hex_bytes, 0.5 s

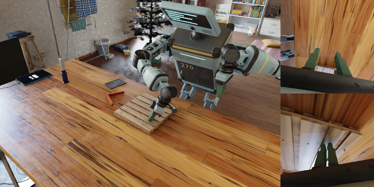R 65 778 976, -44 90 5, -12 0 -99, 6. L 402 551 898, 0 100 1, -63 1 -78, 41. Base. Camera 818, 0 53 85, 100 -1 0

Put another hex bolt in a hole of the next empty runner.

803800805800800800CEB8008008008008008009F6800800800
